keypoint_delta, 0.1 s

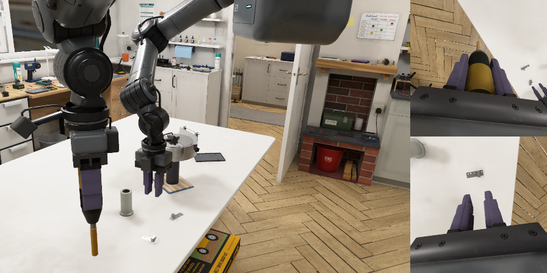R -121 477 865, 0 100 0, 94 0 -34, 22. L -173 289 496, 1 100 0, -37 0 93, 36. Base. Camera 652, 2 33 94, 100 -6 0

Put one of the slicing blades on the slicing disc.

R500546502500500499500500499 L500499500503500492496500508
